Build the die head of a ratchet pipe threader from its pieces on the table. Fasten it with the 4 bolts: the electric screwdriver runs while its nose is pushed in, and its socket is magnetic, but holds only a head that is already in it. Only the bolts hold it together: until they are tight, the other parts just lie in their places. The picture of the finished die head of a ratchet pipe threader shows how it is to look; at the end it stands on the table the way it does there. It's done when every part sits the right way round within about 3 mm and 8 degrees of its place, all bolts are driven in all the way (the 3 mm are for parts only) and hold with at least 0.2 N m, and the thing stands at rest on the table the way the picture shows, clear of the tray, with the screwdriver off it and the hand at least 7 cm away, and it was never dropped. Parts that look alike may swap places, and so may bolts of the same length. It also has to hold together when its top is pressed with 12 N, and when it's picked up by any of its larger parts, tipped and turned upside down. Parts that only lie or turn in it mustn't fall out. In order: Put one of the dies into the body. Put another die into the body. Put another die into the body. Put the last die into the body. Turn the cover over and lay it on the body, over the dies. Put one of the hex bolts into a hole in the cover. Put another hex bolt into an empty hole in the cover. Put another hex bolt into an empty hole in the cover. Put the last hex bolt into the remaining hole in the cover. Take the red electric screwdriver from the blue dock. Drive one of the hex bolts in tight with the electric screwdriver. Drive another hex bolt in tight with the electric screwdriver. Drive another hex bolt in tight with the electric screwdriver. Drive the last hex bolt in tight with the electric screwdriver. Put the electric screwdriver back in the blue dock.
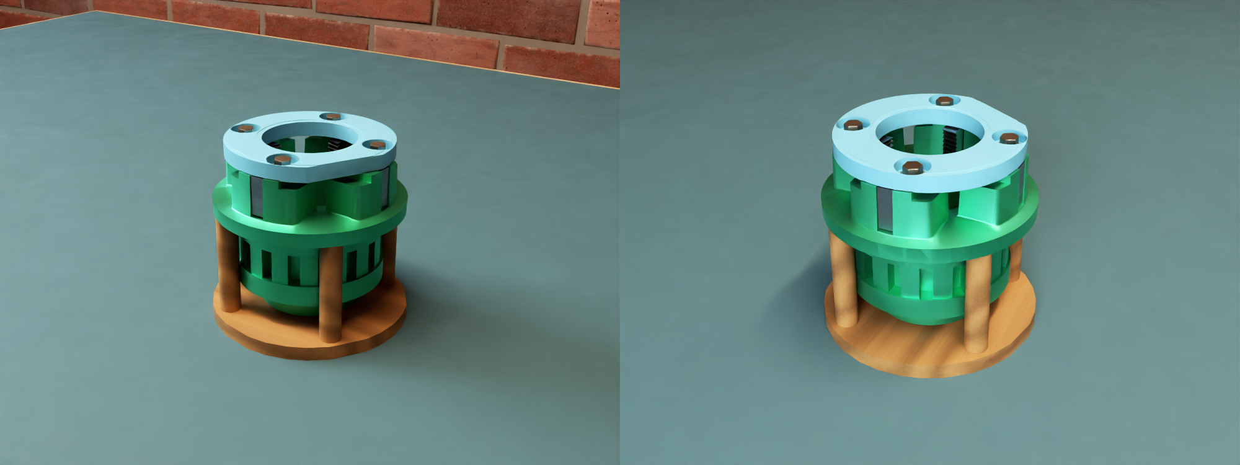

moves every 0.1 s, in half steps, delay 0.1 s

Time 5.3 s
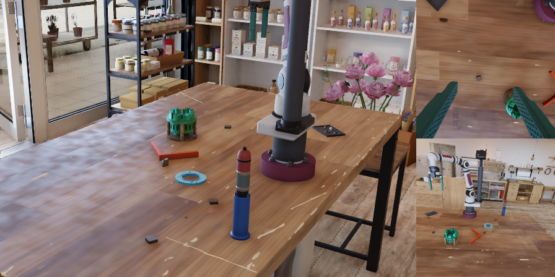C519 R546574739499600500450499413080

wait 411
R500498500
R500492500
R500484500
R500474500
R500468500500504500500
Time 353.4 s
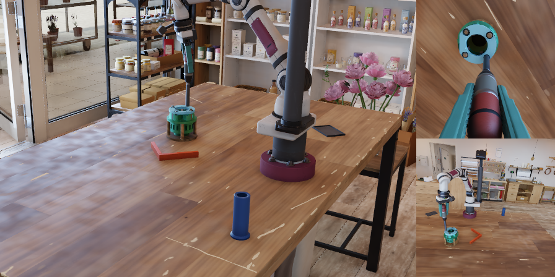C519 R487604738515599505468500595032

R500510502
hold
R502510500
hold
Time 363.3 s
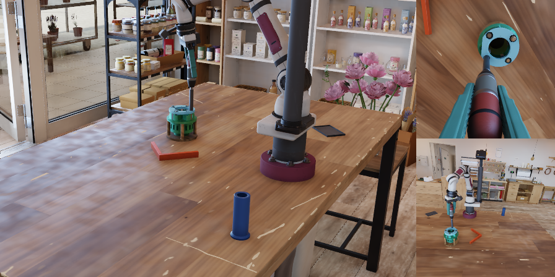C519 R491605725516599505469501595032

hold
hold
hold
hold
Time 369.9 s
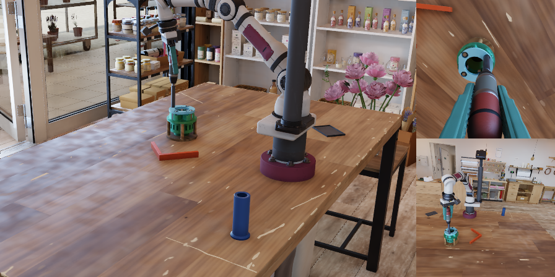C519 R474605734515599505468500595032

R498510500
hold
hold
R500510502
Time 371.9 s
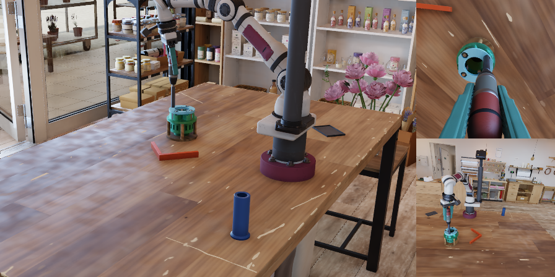C519 R474606734516599505468500595032

hold
hold
hold
hold
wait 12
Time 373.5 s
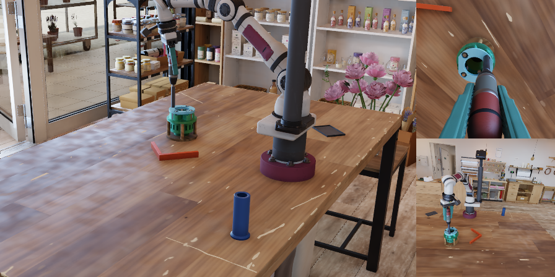C519 R474606734516599505468500595032

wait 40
R500510502
R500504502
R500496500
R500482500
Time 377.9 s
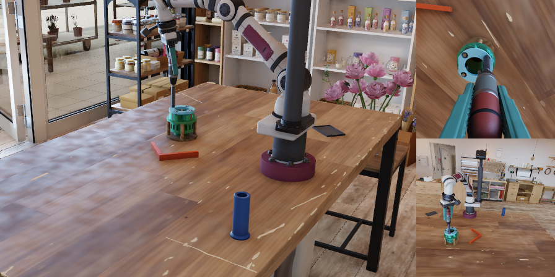C519 R474605734516599505468500595032

R495472495
R488462481500496500500
R479464463500494500500
R469470444500492500500
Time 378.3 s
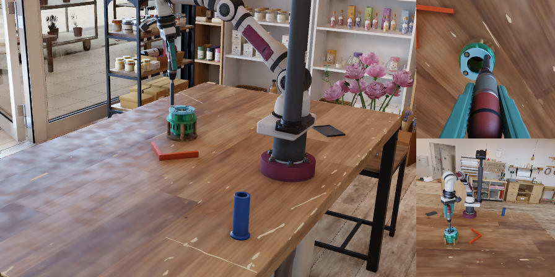C519 R473600732516599506467500594032

R462476430500490500500
R459480415500488502500
R461484408500486502500
R462488402498484502500
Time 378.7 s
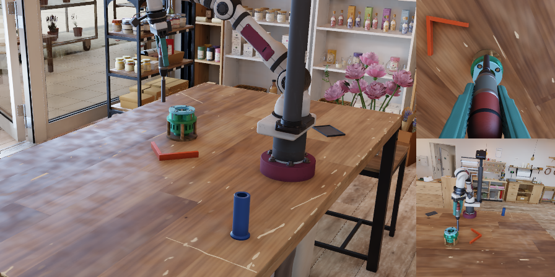C519 R465595718515599507460499592032

R464490400498486502500
R469490399498486500500
R472490400498484500500
R479494399498484502500
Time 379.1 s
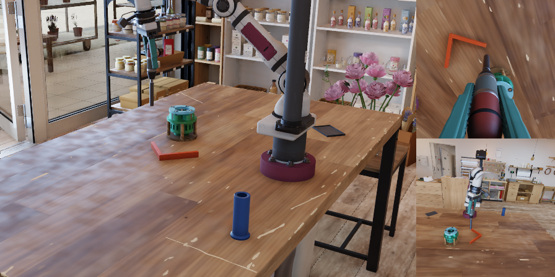C519 R458593697514599509450499587032

R484494396498486502500
R486490395498486500500
R490490394498484500500
R496492397498484502500
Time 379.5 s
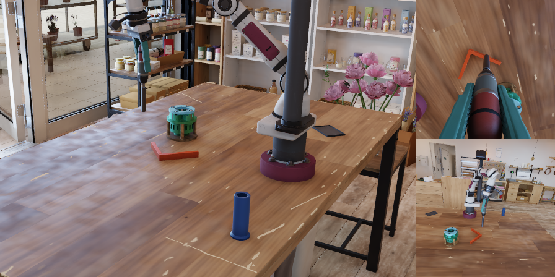C519 R454591675512599510441499581032

R500492396498484502500
R504492395498484500500
R509494393498484500500
R515496395498484500500
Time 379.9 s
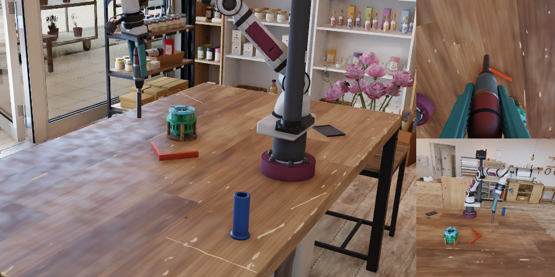C519 R454590652511599511431499573032

R521498394498484500500
R525494395498484500500
R528494398498484500500
R538498400498484500500
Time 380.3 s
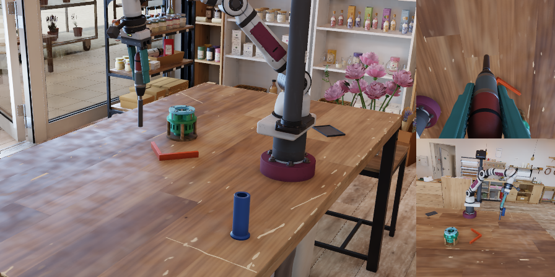C519 R458589630509599512423499564032

R546502401498484500500
R548500402498484500500
R547500404498484500500
R551502407498484500500
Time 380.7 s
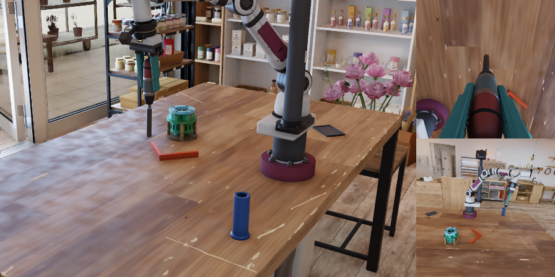C519 R467589609508599513416499554032

R554506411498484500500
R558506412498484498500
R562506413498484498500
R564508420498484498500
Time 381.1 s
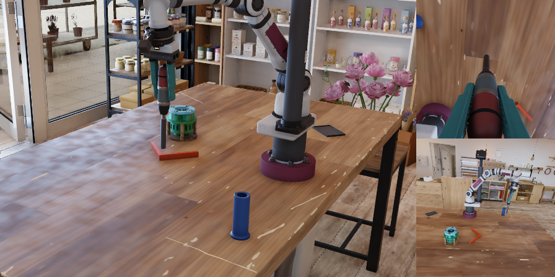C519 R479590589506599514410499544032

R567508426498484500500
R571506427498484500500
R577504429498484498500
R580508431500484498500
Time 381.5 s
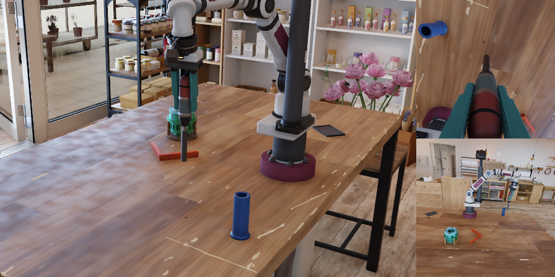C519 R493592573504599515405499532032

R582508432500484498500
R584508434500484498500
R582512440498486498500
R574518452498488498500
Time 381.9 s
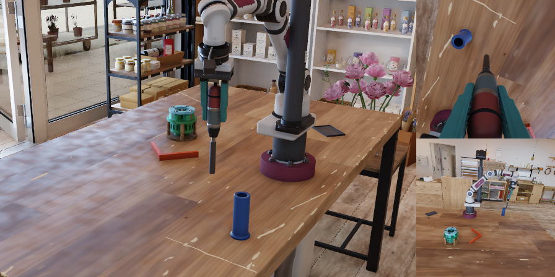C519 R511594559503599517402500521032

R559526466500490498500
R542538476500492498500
R526548485
R511552496500498500500
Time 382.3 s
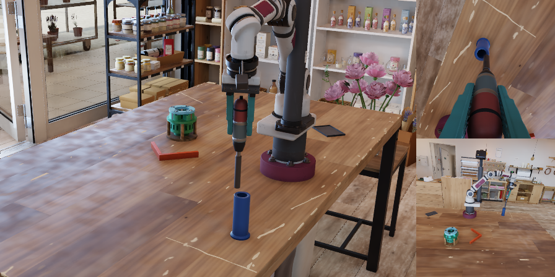C519 R524600551503598517401500513032

R504558501
R502562502
R502562502
R503554503
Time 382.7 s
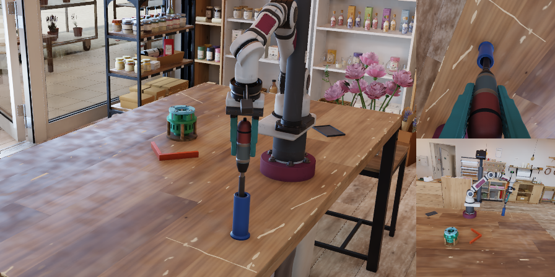C519 R525612550502598517401500512032

R502544502
R500530500498500500500
R500518500
hold
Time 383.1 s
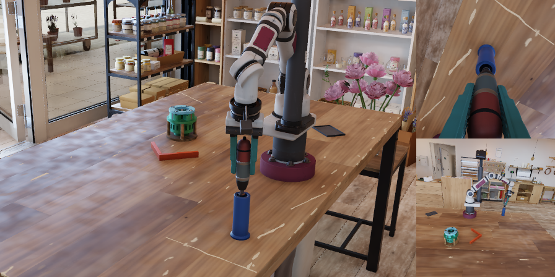C519 R526623551503598517401500512032

R500500500
hold
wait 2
R500504500
R500508498
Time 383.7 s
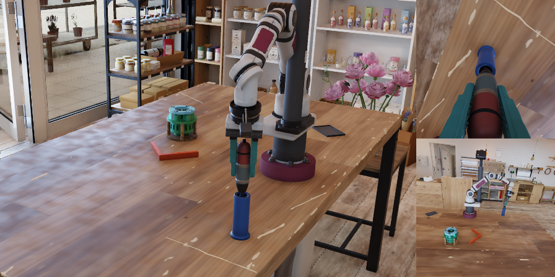C519 R526624551503599517401501512032

R500510498
R500510498
R500510500
R500510500
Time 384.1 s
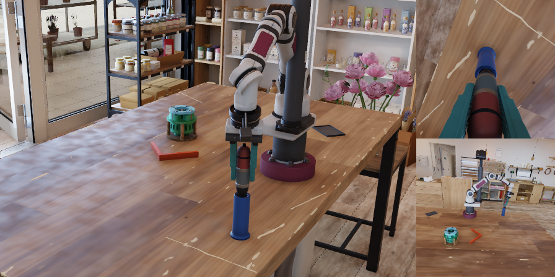C519 R526626550503599517401501512032

R500508500
hold
hold
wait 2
R498500498500502500516
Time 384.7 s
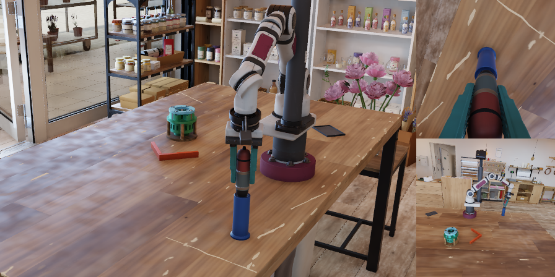C519 R526628550503598517401501512032

hold
hold
hold
hold
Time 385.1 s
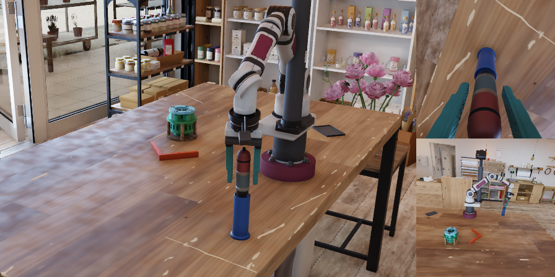C519 R526628550503598517401501513048

hold
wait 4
R500494498
R499484496
R499464494
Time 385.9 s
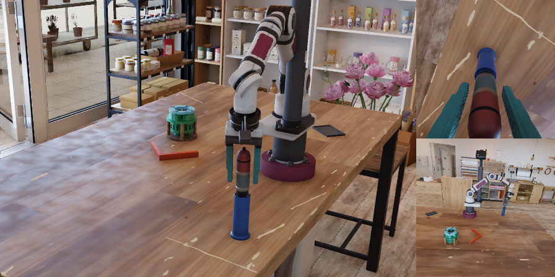C519 R526627550503598517401501513048

R500444492
R498432489500498500500
R497428487
R499428487
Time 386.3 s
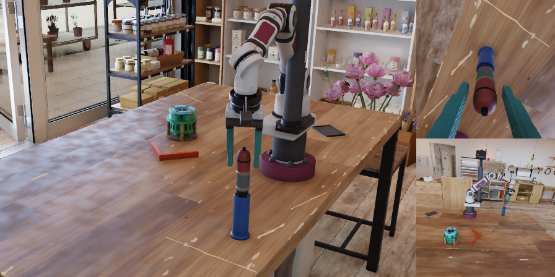C519 R525615548502599517401500512048

R501432488
R500446490
R499464494
R501480496
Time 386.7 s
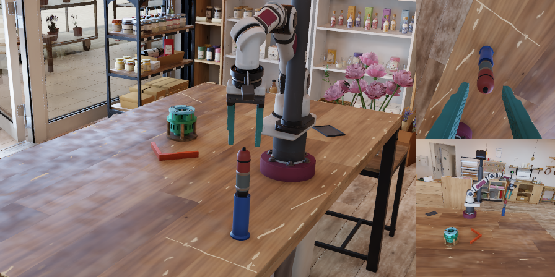C519 R525602545503599516401501512048

hold
hold
hold
hold
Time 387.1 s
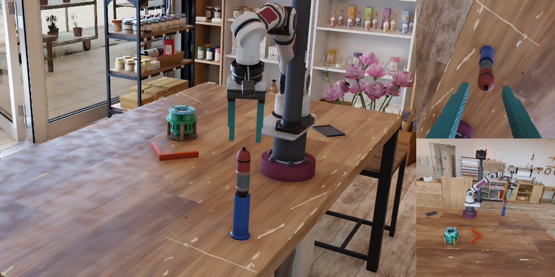C519 R525600545503599517401501512048

hold
hold
hold
hold
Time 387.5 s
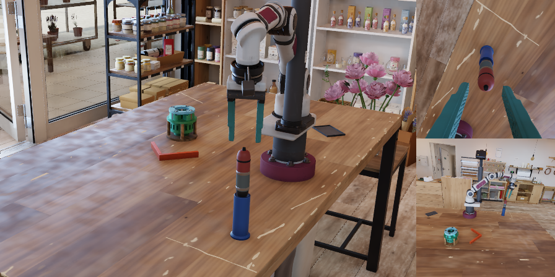C519 R525600545503599517401501512048

hold
hold
hold
hold
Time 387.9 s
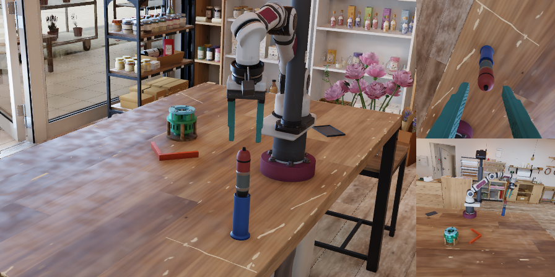C519 R525600545503599517401501512048

done
